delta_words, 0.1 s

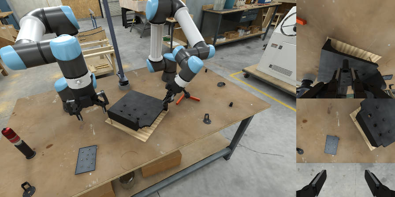R -247 414 429, 0 100 0, 91 0 41, 85. L 80 563 680, -47 88 10, -17 2 -99, 22. Camera 724, -3 63 78, 100 5 0

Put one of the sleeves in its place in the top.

R right 0 tipaway 0 L left 50 up 6 near 18 tipnear 1 ccw 2 close 22
